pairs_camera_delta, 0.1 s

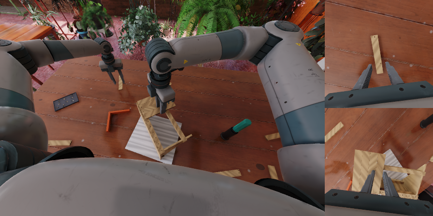R -7 0 508, 0 53 85, 46 76 -47, 30. L -320 -195 801, 0 53 85, 98 -16 10, 50. Base. Camera 619, 0 -53 -85

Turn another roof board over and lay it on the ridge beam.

R: position x=+0 y=-2 z=-4 rotation rx=+0.1 ry=+0.0 rz=+0.0 | L: position x=+0 y=+0 z=+0 rotation rx=+0.0 ry=+0.0 rz=+0.0 | base forward=+0 left=+0 turn_left=+0.0
